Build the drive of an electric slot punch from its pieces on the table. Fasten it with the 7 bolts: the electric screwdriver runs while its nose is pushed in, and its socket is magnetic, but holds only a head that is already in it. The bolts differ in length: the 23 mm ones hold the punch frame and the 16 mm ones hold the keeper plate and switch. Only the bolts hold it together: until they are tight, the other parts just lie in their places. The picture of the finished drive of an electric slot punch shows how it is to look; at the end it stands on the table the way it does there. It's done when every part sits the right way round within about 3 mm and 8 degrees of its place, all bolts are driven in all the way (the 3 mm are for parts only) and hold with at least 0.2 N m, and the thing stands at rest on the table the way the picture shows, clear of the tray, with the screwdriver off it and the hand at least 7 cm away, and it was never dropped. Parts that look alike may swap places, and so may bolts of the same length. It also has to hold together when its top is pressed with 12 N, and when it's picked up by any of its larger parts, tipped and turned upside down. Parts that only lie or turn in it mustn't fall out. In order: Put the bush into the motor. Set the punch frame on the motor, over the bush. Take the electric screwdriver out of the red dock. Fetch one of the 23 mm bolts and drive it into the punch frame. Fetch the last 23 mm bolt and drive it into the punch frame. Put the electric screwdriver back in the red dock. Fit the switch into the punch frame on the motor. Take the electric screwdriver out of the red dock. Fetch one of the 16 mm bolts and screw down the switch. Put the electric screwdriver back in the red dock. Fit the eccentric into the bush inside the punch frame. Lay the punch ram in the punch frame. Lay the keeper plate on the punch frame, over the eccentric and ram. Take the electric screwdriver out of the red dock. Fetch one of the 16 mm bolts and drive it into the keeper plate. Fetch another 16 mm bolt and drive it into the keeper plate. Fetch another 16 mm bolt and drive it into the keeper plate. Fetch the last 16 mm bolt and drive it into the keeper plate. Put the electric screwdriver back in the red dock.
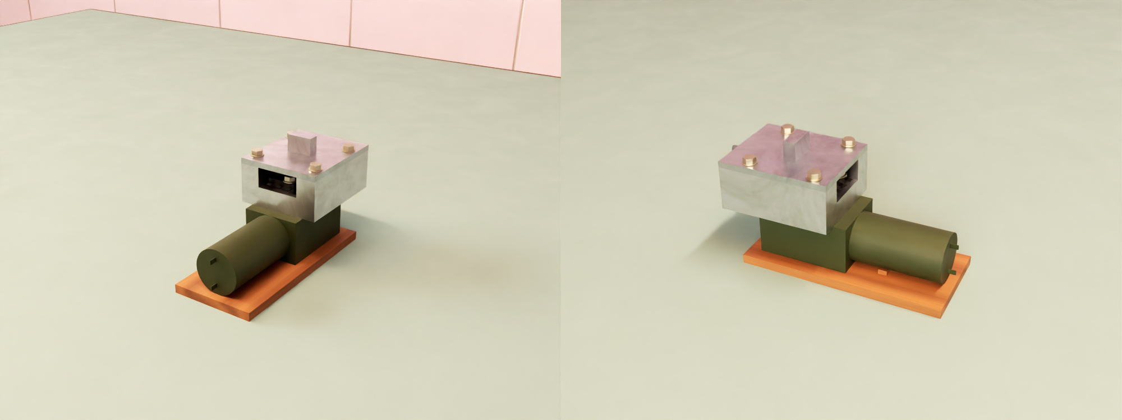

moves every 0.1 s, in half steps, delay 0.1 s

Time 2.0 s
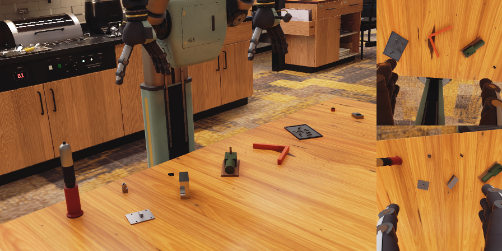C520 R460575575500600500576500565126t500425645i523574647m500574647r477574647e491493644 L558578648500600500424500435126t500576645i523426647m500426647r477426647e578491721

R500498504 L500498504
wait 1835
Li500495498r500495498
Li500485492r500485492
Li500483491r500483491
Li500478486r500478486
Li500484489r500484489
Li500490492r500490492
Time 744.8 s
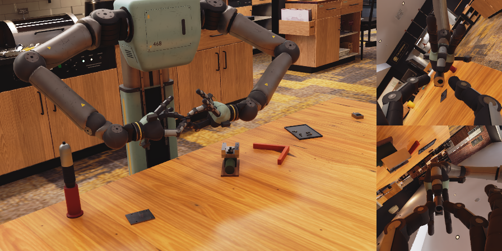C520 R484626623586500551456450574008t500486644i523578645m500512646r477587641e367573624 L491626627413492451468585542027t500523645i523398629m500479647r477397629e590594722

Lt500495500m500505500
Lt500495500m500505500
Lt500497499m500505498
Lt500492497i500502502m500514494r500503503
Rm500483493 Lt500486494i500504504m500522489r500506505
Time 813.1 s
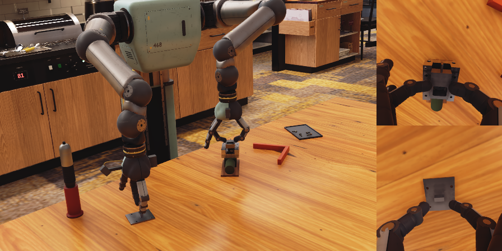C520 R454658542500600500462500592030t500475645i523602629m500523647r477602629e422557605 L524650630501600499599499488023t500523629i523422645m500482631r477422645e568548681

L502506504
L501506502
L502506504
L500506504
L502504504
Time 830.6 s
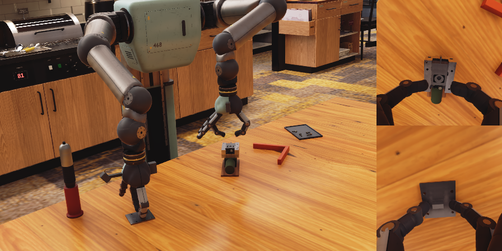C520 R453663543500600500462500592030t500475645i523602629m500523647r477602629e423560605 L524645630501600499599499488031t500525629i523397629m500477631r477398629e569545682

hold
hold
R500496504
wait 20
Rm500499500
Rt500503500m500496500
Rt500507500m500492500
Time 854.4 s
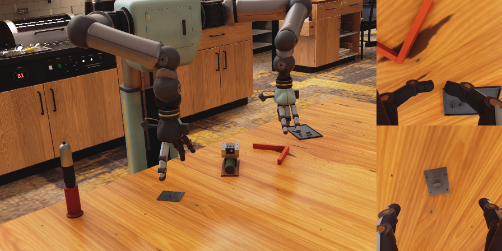C520 R477643571500600499538501592125t500428645i523602629m500570647r477602630e416546606 L580652671500600499485501599014t500517629i523397629m500485631r477397629e603552732

R494520501500496500500t500511500m500490500 L582520565500434500500
R496518500500496500500t500509500m500490500 L581516556499436498500
R494522501500496500500t500507499m500490499 L572522556500440500500
R494520501500496500500t500506499m500490499 L556524542500454500500
R494520501500496500500t500506500m500490500 L535526527500470500500
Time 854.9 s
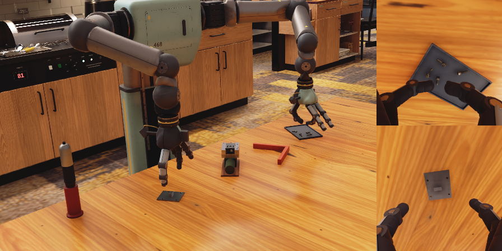C520 R476649571499600500535500594095t500441645i523602629m500554647r477602630e417549605 L602658687500600499431501573014t500517629i523397629m500485631r477397629e606556753

R496520500502496499500t500507500m500489498 L516522515500484500500
R494520501502496499500t500508500m500489493 L505514506
R494520501500496500500t500508500m500489489 L498506501
R494520501499496498500t500509498m500490487 L497500499501500497500
R496516502499496498500t500509495m500490491 L498498501
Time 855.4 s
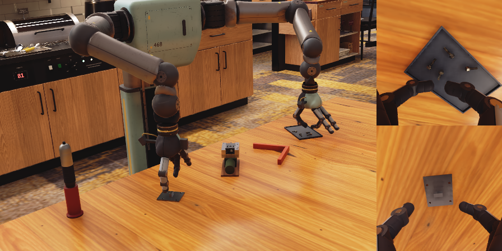C520 R475655571499600501531500595068t500451645i523602629m500536638r477602630e417552605 L606663689500600499424500565014t500517629i523397629m500485631r477397629e605558756

R496514502t500509492m500490495 L498498501500500500500
R499512503t500509489m500491498
R499512503t500509488m500497499 L498498501
R498512501t500509491m500497500
R496510502t500507495
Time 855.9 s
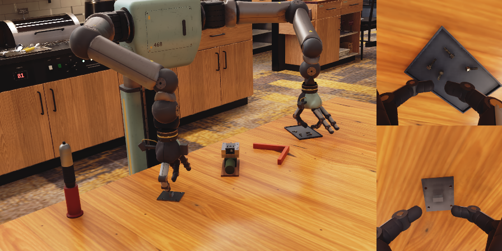C520 R475659571500600500530500595041t500467632i523602629m500525631r477602630e417554605 L606663689500600500424500565014t500517629i523397629m500485631r477397629e605558756

R496508502t500506499
R498508501t500499503m500499500
R498506501t500504501
R498504501
hold
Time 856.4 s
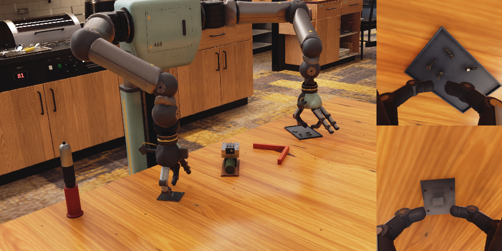C520 R475662571500600500530500595033t500472630i523602629m500523631r477602630e418556605 L606663689500600500424500565014t500517629i523397629m500485631r477397629e605558756

hold
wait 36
R498500501
R496504502
R496510502
R496516502
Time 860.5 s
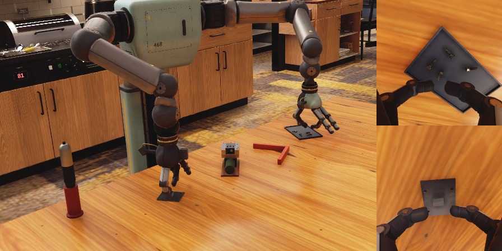C520 R475663571500600500530500595030t500475629i523602629m500523631r477602630e418556605 L606663689500600500424500565014t500517629i523397629m500485631r477397629e605558756

R496520502
R496520502
R497514504
R499506503
R498502501
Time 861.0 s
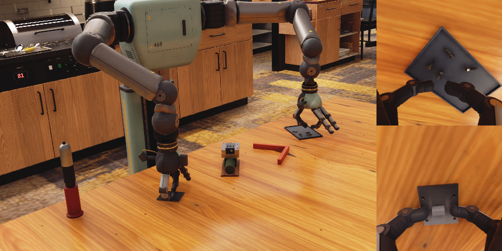C520 R474668571500600500530500595030t500475629i523602629m500523631r477602630e419559605 L606663689500600500424500565014t500517629i523397629m500485631r477397629e605558756

hold
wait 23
Rt500499500
Rt500502500m500496500
Rt500506500m500493500
Rt500509500m500490500
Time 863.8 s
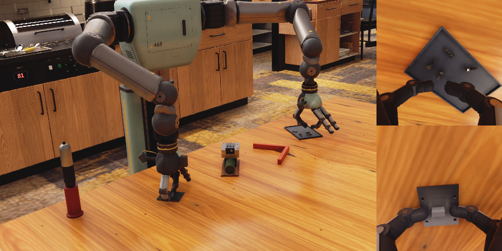C520 R474668571500600500530500595028t500476629i523602629m500521631r477602630e419560605 L606663689500600500424500565014t500517629i523397629m500485631r477397629e605558756

Rt500511500m500495500
Rm500495500
Rt500498499m500497498
Rt500501497i500495504m500490495r500495504
Rt500504495i500494505m500486492r500494505
Rt500506495i500494505r500494505
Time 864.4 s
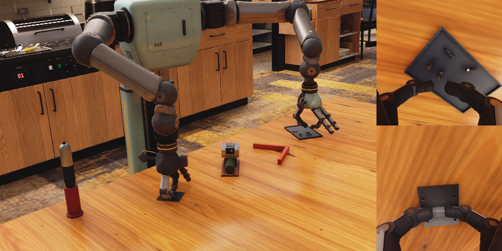C520 R474668571500600500530500595013t500483629i523601630m500513630r477601630e419560605 L606663689500600500424500565014t500517629i523397629m500485631r477397629e605558756

Rt500509495i500494505m500487493r500494505
Ri500494505r500493505
Ri500493505r500493505
R498498501r500493504
Rr500493504
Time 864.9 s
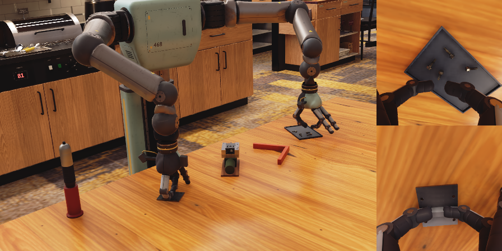C520 R474668571500600501530499595012t500482629i523594637m500512630r477593637e419560605 L606663689500600500424500565014t500517629i523397629m500485631r477397629e605558756

R497500499498500501500i500494504m500486493r500493504
R497500499i500493504r500493504
Rm500486492
Ri500494504r500493504
Ri500493504r500493504
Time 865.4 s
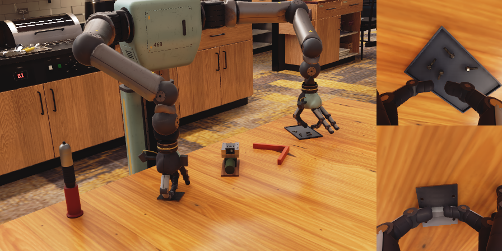C520 R474668571500600501530499595012t500482629i523590639m500512631r477590639e419560605 L606663689500600500424500565014t500517629i523397629m500485631r477397629e605558755

hold
Ri500494504
Ri500493504r500493504
hold
Ri500495503
Ri500494504r500493504
hold
Ri500495503
Ri500497502
hold
Ri500496502
Ri500497502m500486491
hold
Rt500508496i500495503
Ri500497502
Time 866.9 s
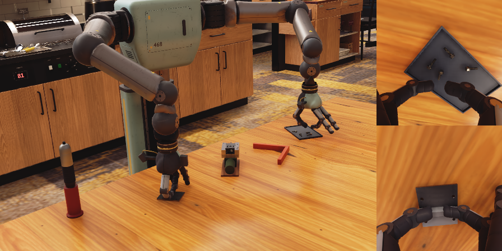C520 R474668571500600502530498596012t500482629i523590639m500512631r477588639e419560605 L606663689500600500424500565014t500517629i523397629m500485631r477397629e605558755

hold
Ri500497502
Ri500497502
Ri500498501
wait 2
Ri500495503
hold
Ri500494503
hold
Ri500494504
Ri500493504r500493504
R497500499
R497496499i500495503
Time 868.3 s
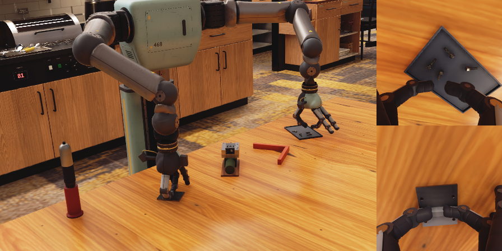C520 R474667571500600502530498595012t500482629i523588640m500512631r477588640e419560605 L606663689500600500424500565014t500517629i523397629m500485631r477397629e605558755

R497492499i500494503r500493504
R498488501i500494503r500493504
R498486501r500493503
R498486501i500495502r500495502
R499490503i500496502
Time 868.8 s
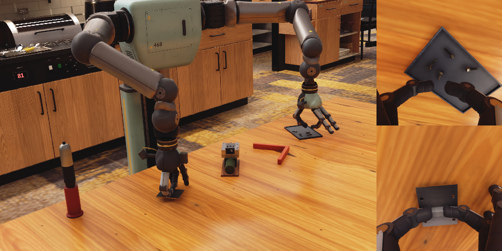C520 R474665571500600500530500595012t500482629i523582643m500512631r477579644e418558605 L606663689500600500424500565014t500517629i523397629m500485631r477397629e605558755

R501494502
Ri500498501
hold
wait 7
Rm500486490
hold
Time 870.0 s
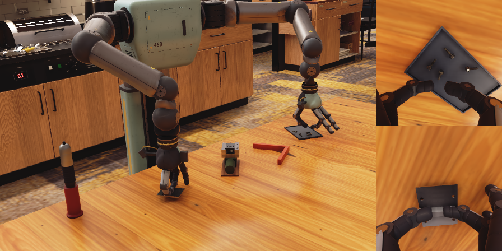C520 R475664571500600500530500595012t500482629i523578645m500512631r477578645e418558605 L606663689500600500424500565014t500517629i523397629m500485631r477397629e605558756

hold
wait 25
Rt500508496
R496492502500502500500
R496486502500506500500
R501476506500516500500
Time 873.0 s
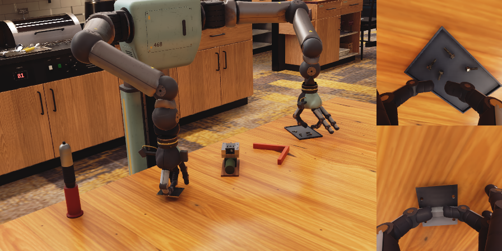C520 R474664571500600500531500595012t500482629i523578645m500511631r477578645e418557605 L606663689500600500424500565014t500517629i523397629m500485631r477397629e605558756

R509462514500526500500
R522452527500536500500
R538452546500544500500
R548458559500546500500e522478500
R556460566500546500500e535468503 Le500500496
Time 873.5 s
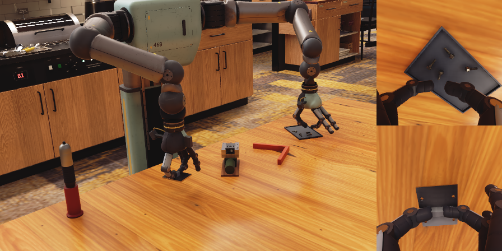C520 R481653579500600500559500581012t500482629i523578645m500511630r477578645e417554605 L606663689500600500424500565014t500517629i523397629m500485631r477397629e605558756

R561460571500546500500e544464503
R560462573502546499500e549462505 Le499498494
R563470574501546497500e553470508
R563480574502546499500e556488511
R565484575502548499500e562488514 Le500498496
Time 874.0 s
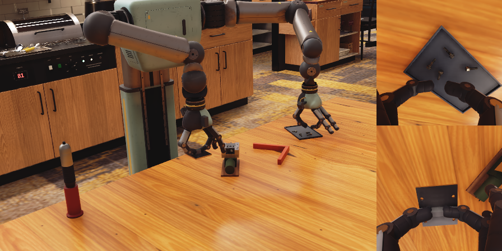C520 R498644598501600500588500548012t500482629i523578645m500511630r477578645e428545606 L606663689500600500424500565014t500517629i523397629m500485631r477397629e605558756

R563492574502548499500
R561500575501546497500e565506515
R560506578501544497500e570496521 Le500500496
R557508572501542497500
R549512561502536499500
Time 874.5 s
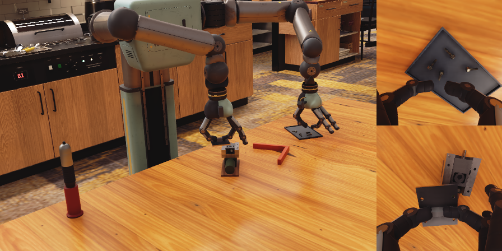C520 R517644619502600500600498506012t500482629i523578645m500511630r477578645e446543611 L606663689500600500424500565014t500517629i523397629m500485631r477397629e605557755

R535516541502526499500
R518522523500516500500
R507522510e520512508
R499514503
hold
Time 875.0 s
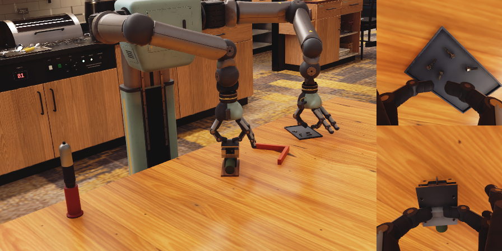C520 R524650627501600500599499488012t500482629i523578645m500511630r477578645e456549615 L606663689500600500424500565014t500517629i523397629m500485631r477397629e605558755

hold
R498498501
hold
hold
hold
hold
hold
hold
hold
hold
hold
hold
hold
hold
hold
hold
Rm500485490
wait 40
R496498502500502500500
R498498501
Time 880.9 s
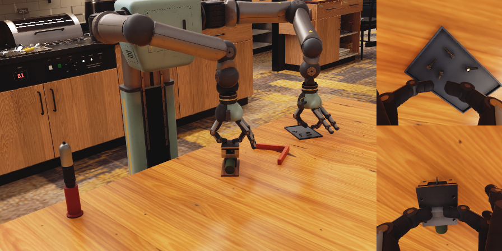C520 R524650627501600500599499488012t500482629i523578645m500511630r477578645e456549615 L606663689500600500424500565014t500517629i523397629m500485631r477397629e605558755

R498500501
R498502501502500499500
R498504501
R498504501
R496504502
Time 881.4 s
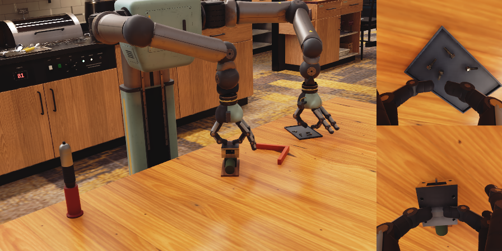C520 R524651627502600501599499487012t500482629i523578645m500511630r477578645e456550615 L606663689500600500424500565014t500517629i523397629m500485631r477397629e605558755

Rt500508497
R498498501t500510495m500486492
R496498502
hold
hold
Rm500486492
hold
hold
Rm500487493
Rt500508495
Rt500508496
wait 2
Rm500488494
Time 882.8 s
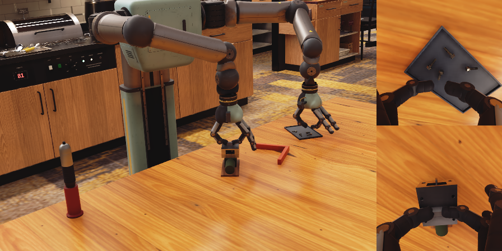C520 R524652627502600501599498487009t500483629i523578645m500510630r477578645e456550615 L606663689500600500424500565014t500517629i523397629m500485631r477397629e605558755

Rt500507496
Rm500489494
hold
Rm500490495
Rt500506497
hold
hold
hold
hold
hold
hold
Rm500491495
hold
hold
hold
Rm500490495
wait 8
Rt500505497m500492496
R498500501t500502499m500497499
Rt500499500m500500501
Rm500501500
Rt500499500
Rt500498500m500502499
Rt500496500m500503500
Rt500494500i500507497m500508500r500507497
Ri500514492m500509501r500515492
Rt500498500i500517490r500516490
Ri500515489r500513491
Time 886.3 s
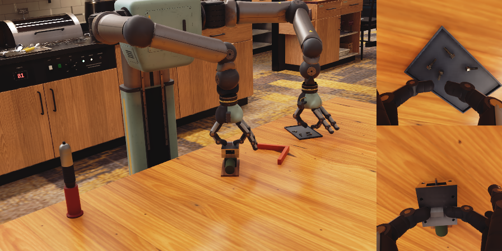C520 R524652627502600501599498487022t500478629i523584642m500517630r477585642e456550615 L606663689500600500424500565014t500517629i523397629m500485631r477397629e605558755

Ri500511492r500511492
Ri500507494
Ri500504496r500504496
Ri500502498
R496494502r500501499
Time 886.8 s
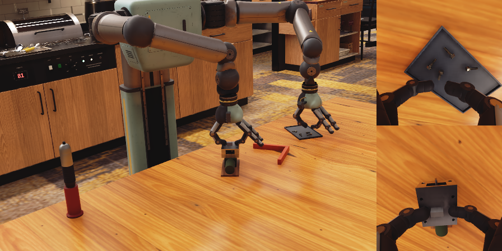C520 R524652627502600501599498487026t500477629i523601631m500521631r477602630e456550615 L606663689500600500424500565014t500517629i523397629m500485631r477397629e605558755

R498490501r500504496
R498482501r500504496
R497474499r500504496
R497470499
R498472501e505474506
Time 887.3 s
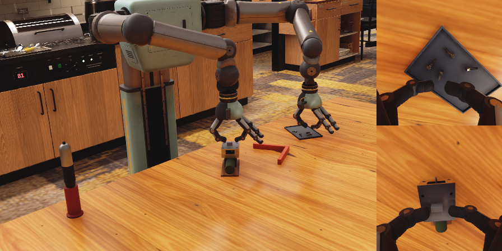C520 R524648627502600501599498487026t500477629i523602629m500521631r477599632e456548614 L606663689500600500424500565014t500517629i523397629m500485631r477397629e605558755

R498478501
R496486502e507478505
R496492502
hold
hold
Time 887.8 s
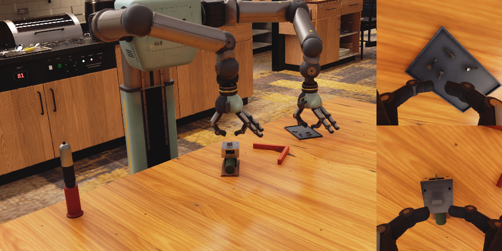C520 R524643627502600501599498487026t500477629i523602629m500521631r477599632e456542615 L606663689500600500424501565014t500517629i523397629m500485631r477397629e605557755

hold
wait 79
Rt500494506m500506506
Rt500480515m500523515
Rt500460517m500541516
Rt500459510m500544508
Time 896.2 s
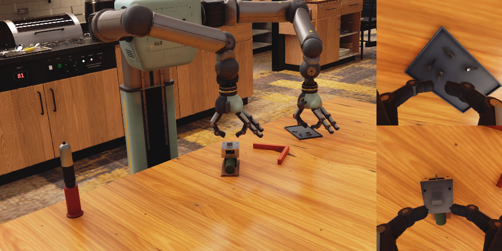C520 R524643627502600501599498487041t500471636i523602629m500529639r477599632e456542615 L606663689500600500424500565014t500517629i523397629m500485631r477397629e605557755

Rt500470503
Rt500481498m500514498
Rt500490498m500505499
hold
hold
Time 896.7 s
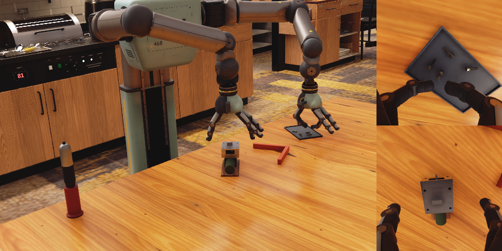C520 R524643627502600501599498487126t500425645i523602629m500574646r477600632e456542615 L606663689500600500424500565014t500517629i523397629m500485631r477397629e605557755

hold
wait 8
R496496500500502500500
R493490499500506500500m500499500r500503497
R482486491500510500500t500504500m500496500
R465482479500516500500t500507500m500493500
